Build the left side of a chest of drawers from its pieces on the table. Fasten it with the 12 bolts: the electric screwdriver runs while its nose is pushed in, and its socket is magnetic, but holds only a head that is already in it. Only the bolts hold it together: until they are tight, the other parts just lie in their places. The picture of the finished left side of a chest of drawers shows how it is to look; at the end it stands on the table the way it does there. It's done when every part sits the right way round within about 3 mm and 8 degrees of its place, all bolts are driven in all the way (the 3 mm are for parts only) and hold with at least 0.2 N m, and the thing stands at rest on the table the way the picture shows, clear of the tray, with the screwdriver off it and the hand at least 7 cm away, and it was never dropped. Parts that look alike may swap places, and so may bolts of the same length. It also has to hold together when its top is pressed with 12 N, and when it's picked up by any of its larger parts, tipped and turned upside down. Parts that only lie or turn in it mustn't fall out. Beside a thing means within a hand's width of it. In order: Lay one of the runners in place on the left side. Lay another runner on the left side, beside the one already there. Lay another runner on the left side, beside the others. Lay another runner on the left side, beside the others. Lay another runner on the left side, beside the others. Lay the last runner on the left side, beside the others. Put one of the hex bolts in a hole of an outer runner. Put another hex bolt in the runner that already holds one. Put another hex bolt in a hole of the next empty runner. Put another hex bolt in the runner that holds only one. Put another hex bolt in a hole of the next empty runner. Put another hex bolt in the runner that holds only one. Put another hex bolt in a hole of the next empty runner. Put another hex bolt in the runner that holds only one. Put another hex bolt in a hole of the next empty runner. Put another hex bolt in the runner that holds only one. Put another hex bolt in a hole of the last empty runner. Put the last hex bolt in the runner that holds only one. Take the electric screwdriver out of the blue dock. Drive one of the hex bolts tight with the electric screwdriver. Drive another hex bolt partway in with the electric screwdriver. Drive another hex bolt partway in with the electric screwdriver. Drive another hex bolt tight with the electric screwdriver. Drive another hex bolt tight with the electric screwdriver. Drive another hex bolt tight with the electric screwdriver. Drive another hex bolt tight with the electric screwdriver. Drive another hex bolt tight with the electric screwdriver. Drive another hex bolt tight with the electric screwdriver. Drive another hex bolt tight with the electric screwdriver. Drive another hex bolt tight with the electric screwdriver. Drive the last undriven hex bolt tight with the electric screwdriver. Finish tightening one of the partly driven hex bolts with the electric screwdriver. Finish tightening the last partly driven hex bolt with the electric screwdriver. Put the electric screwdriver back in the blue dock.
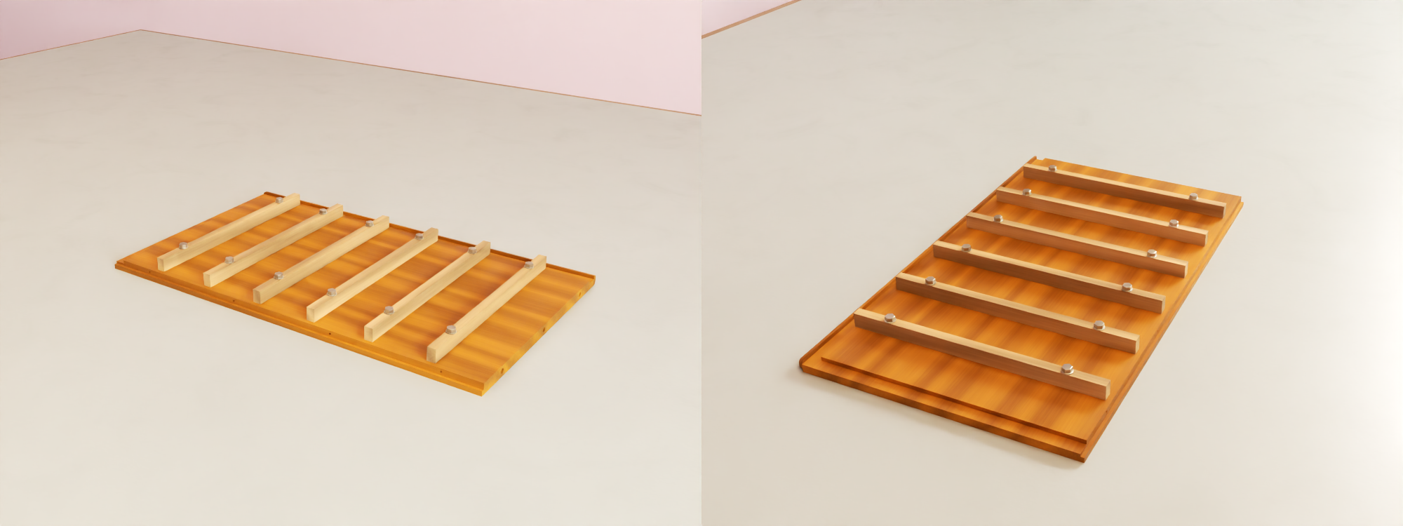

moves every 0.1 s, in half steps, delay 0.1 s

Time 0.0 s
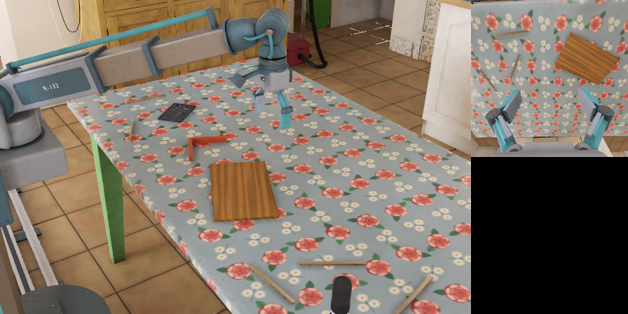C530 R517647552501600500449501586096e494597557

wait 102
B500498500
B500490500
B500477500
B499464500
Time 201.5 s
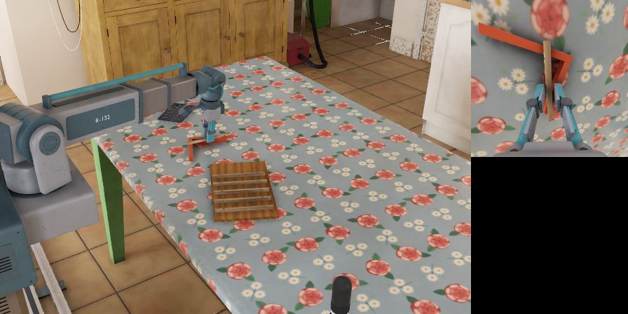C530 R470720672491597520458478588018e460661642

R501500496541500519500
R501502496542500520500
R502500497542500520500
R502502497542502520500
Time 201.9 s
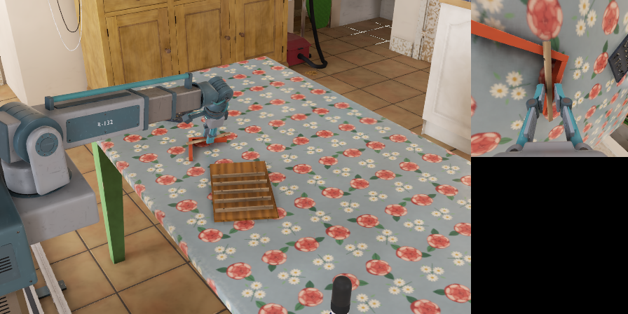C530 R470721671480588542462453580018e465665630

R502500497542502520500
R502500497542500520500
R502502497542500520500
R503502500541500519500
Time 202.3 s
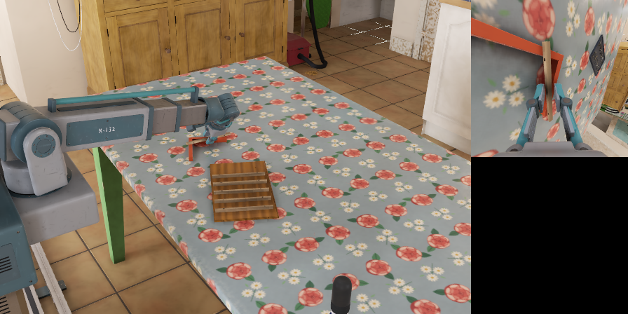C530 R471721671471573562469432566018e469672620

R504504498541500519500
R501502498541500519500
R504502498541500519500
R501502498536500518500
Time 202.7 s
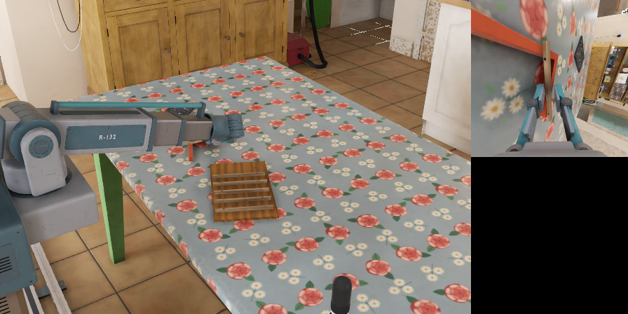C530 R471721671464553577477415548018e473682612

R501502498533500516500
R501502498527500514500
R501502498520500509500
hold
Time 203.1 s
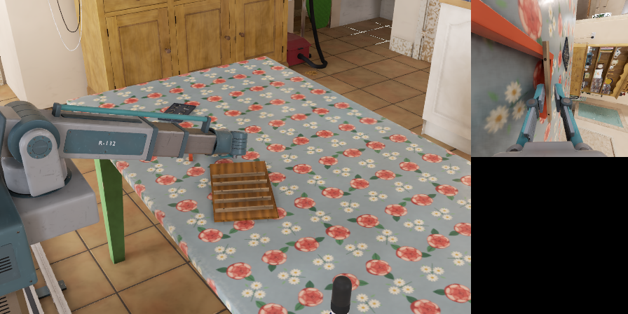C530 R471721670460535585485406531018e475692608

hold
hold
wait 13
R500500500500500500482
hold
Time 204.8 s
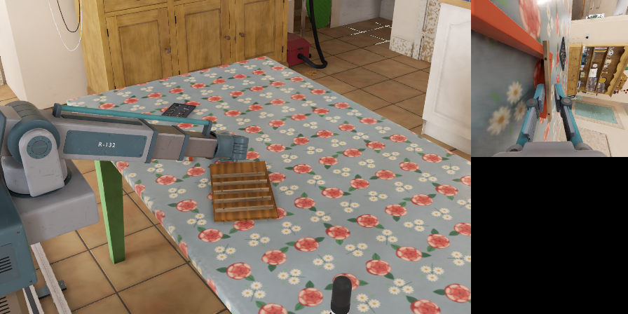C530 R471722670460531586486405528018e476694607

hold
hold
hold
hold
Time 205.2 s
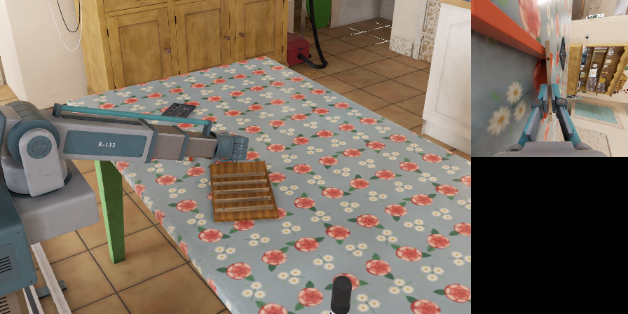C530 R471722670460531586486405528005e476694607

hold
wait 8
R500498500
R500486500
R501472498
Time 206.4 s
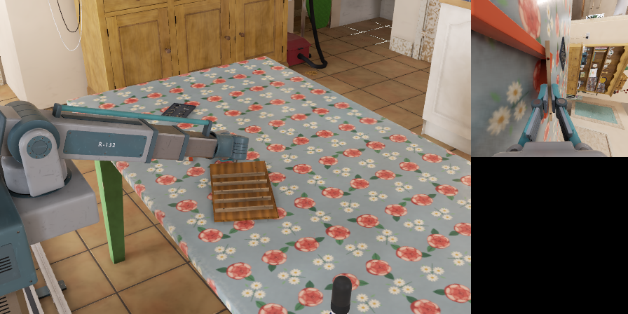C530 R471721670460531586486405528005e476694607

R504458491493502500500
R509450480484502498500
R516452467473504496500
R522462459466504493500
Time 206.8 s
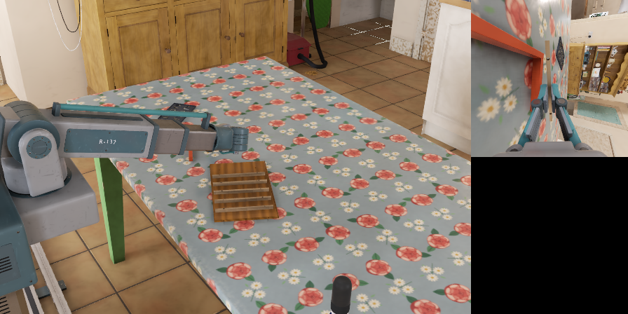C530 R472715668461536584486407534005e476688606

R526474452460504491500
R528482449457506492500
R531488449455508491500
R531492449454508489500
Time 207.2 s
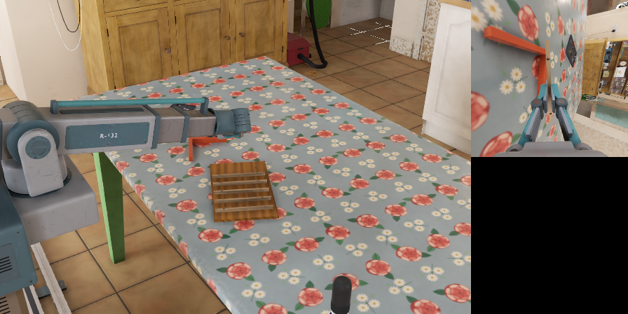C530 R476710660465556575484417554005e477674604

R530496447455508488500
R530498447455510488500
R530500447455510488500
R530502447455510488500
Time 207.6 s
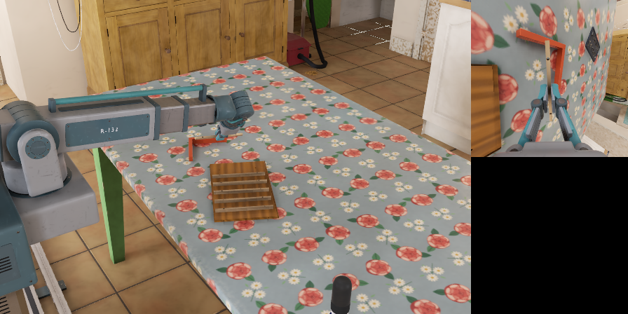C530 R481710652473576560482435574005e477664603

R530502447456510486500
R530504447456512486500
R530504447457512484500
R530506447457512484500
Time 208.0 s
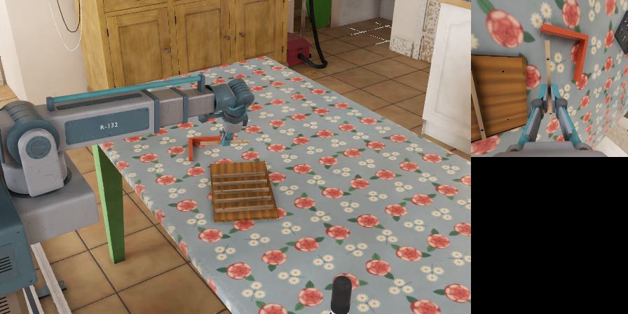C530 R486710643482590540483457589005e477657605

R528508449460512484500
R526510452462512485500
R524514456464510485500
R522518459468510487500
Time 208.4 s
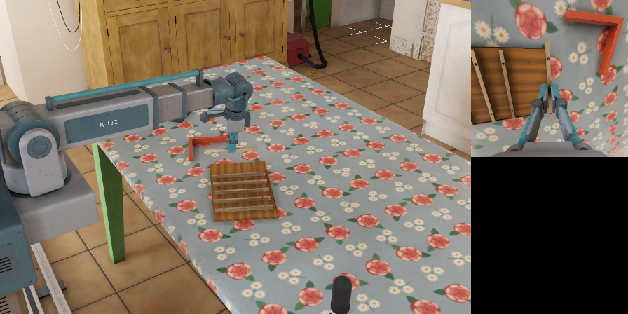C530 R491711634492598519487480597005e476654607

R519524462472508488500
R516530470475508490500
R512536479481504492500
R508540489489504495500
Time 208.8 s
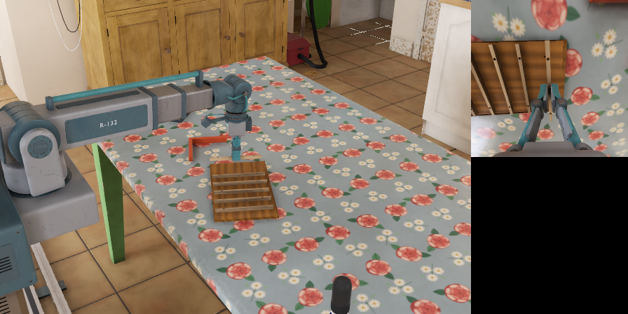C530 R494716628499600504491496600005e475655610

R505538493
R502530497
R501518498498500499500
R500510500
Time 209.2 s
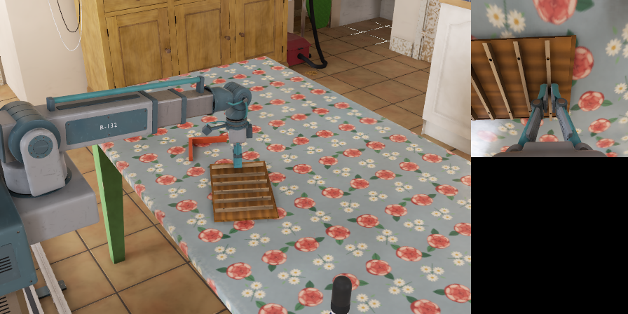C530 R495721627501600500492500600005e475660611

hold
hold
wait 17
R500504500
hold
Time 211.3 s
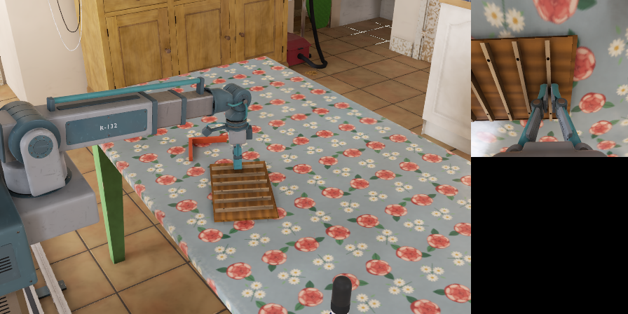C530 R495722627501600500492500600005e475661611

hold
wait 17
R500500500500500500514
hold
hold
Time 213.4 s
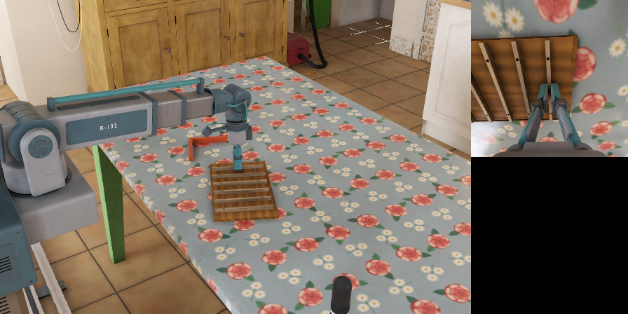C530 R495723627501600500492500600005e475662611

hold
hold
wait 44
R499494502
R499484502
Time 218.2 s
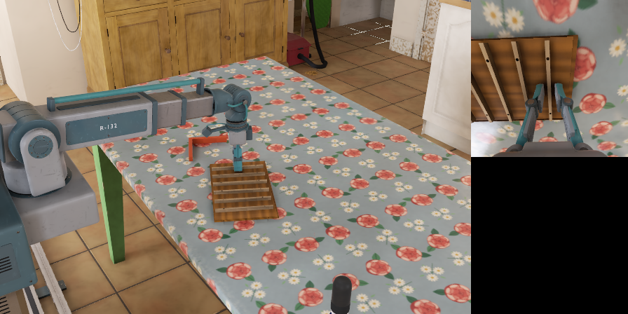C530 R495723627501600500492500600020e475662611

R499472502
R500464500
R502458501
R502456501
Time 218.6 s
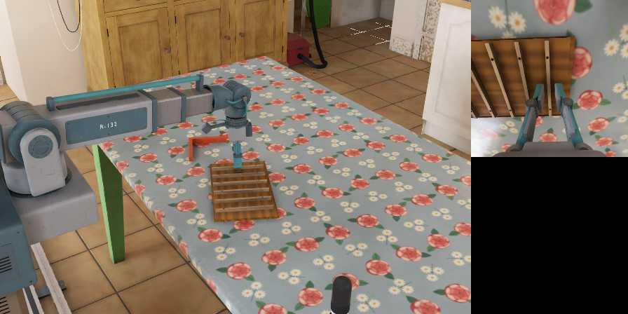C530 R495719627501600500492500600020e475659612

R500466500
hold
hold
R500498500
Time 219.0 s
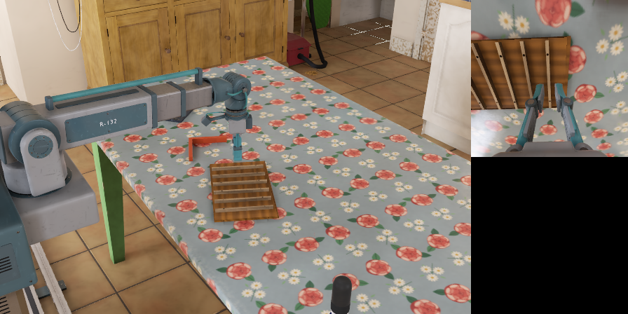C530 R495713627501600500492500600020e475654612

hold
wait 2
B501506500
B501520500
B500535500
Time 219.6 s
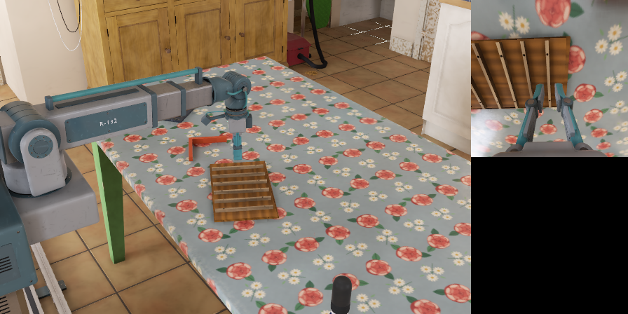C530 R495713628501600500492500600020e475654612

B500547500
B501554500
B501555500
B500550500
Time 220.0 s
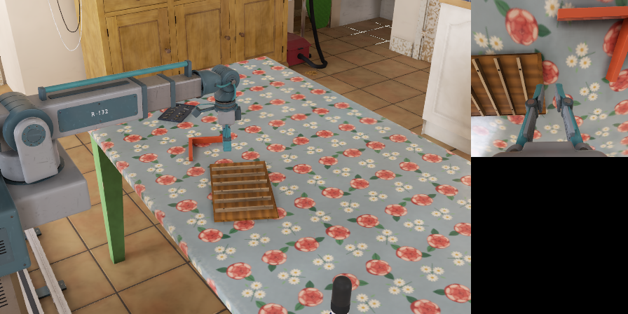C530 R485713644501600500492500600020e465654629

B501540500
B501527500
B500512500
hold
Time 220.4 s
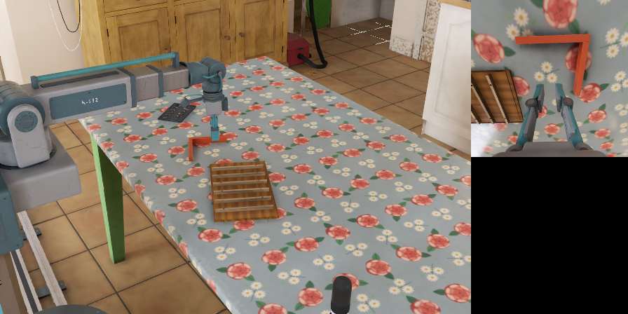C530 R476713660501600499492501600020e456654645

hold
hold
hold
hold
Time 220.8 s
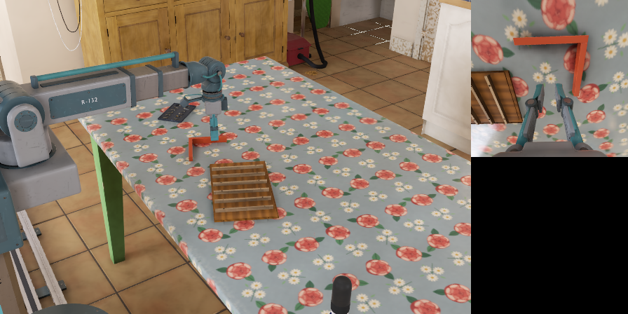C530 R476713660501600500492500600020e456654645

hold
hold
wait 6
R500496500500500500491
R500484500
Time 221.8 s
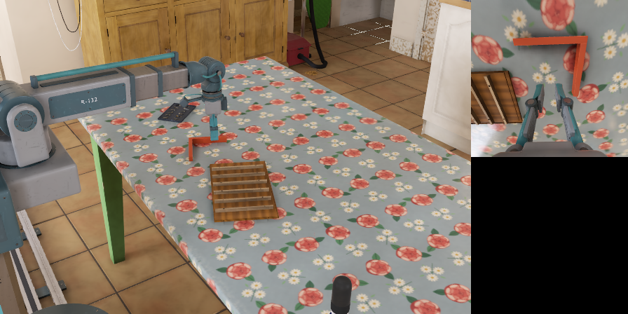C530 R476713660501600500492500600020e456654645

R498470503
R491458516500502500500
R484452533500506500500
R472458561500510500500
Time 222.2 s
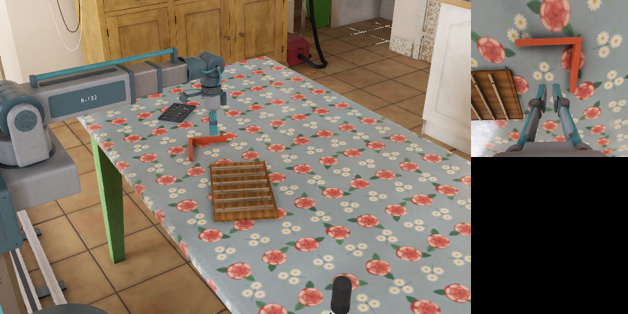C530 R475708662501600500493500600011e455650645

R462470586500514500500
R454484604500518500500
R451496612500518500500
R447504614500520500500
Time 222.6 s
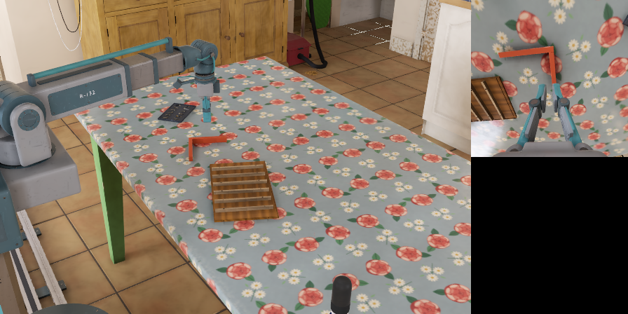C530 R469703676502600499501500600011e451645656

R445508616502520501500
R446512618502520501500
R446514621502520501500
R446516621500520503500
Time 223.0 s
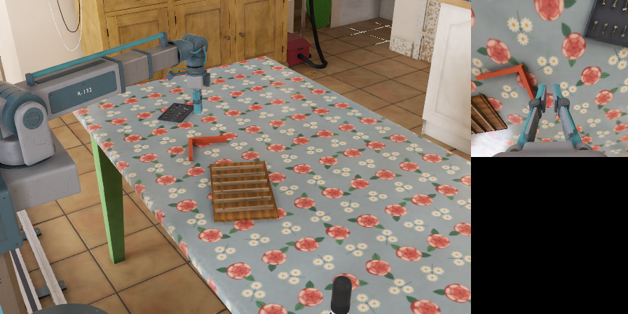C530 R460704695502600499512500599011e445646673

R448516620500518500500
R449516614500518500500
R455514605500518500500
R459512593502516501500
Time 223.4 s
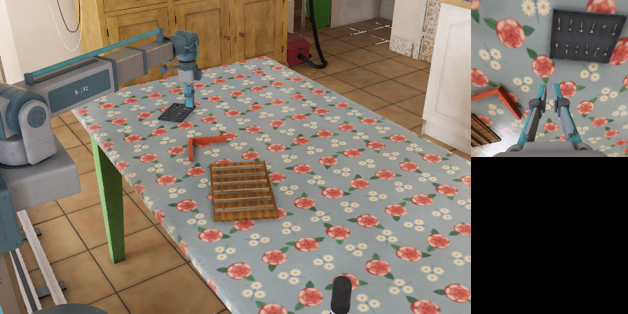C530 R451707715501600499523501597011e438649692

R463512584502514501500
R467510572502512501500
R473508559502510501500
R479506547500508500500
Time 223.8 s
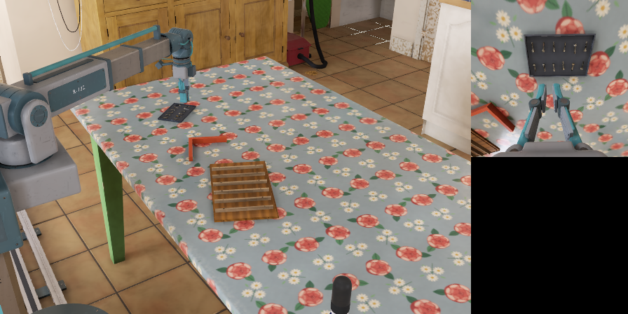C530 R445709729501600499531500595011e434650705

R486504534500506500500
R491502520
hold
R498500503
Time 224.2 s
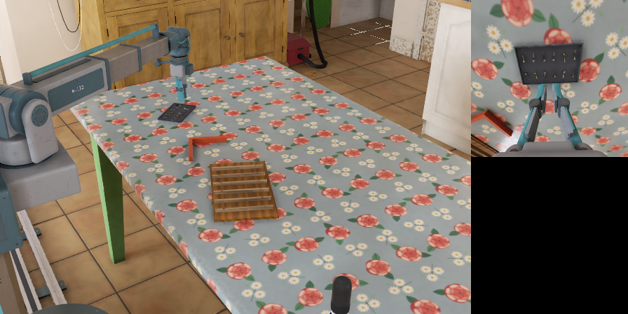C530 R443710734501600499534500594011e432651711

hold
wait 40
R500500497501498496500
R498500496499498492500
R497500493497496483500
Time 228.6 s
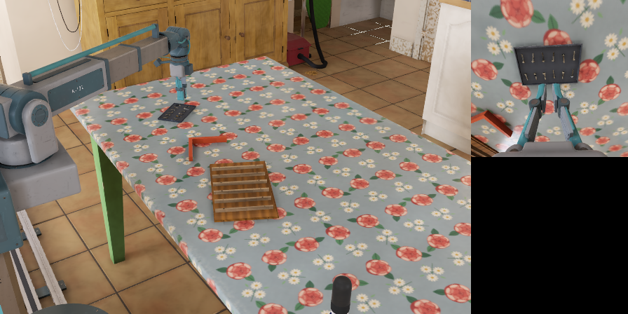C530 R443710734501600500534500594011e431651711

R496500492494496477500
R494500491494494471500
R491500489493494465500
R490502486490492461500
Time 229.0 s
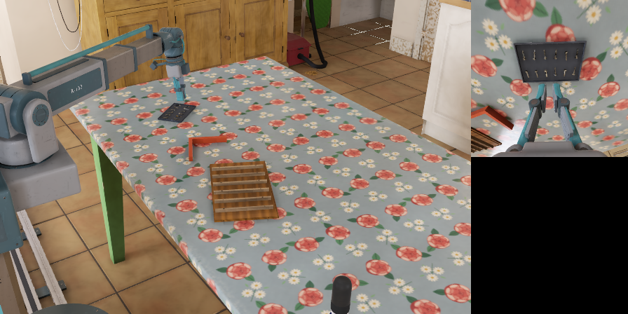C530 R442710733513599497531499595011e425651711

R490504486490492459500
R490504486488492458500
R490506486490492459500
R490508486489492460500
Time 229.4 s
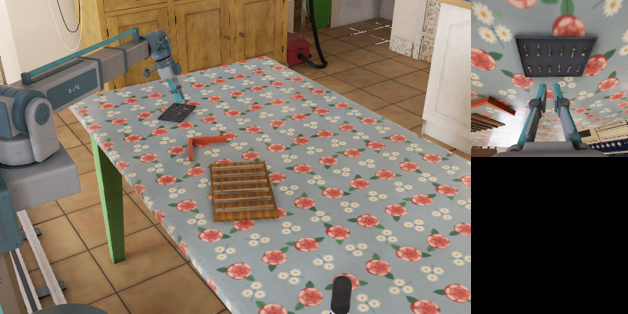C530 R441710731535593493527497596011e412655711

R490512486489494463500
R492514487490494466500
R492518490490494469500
R494522491492496473500
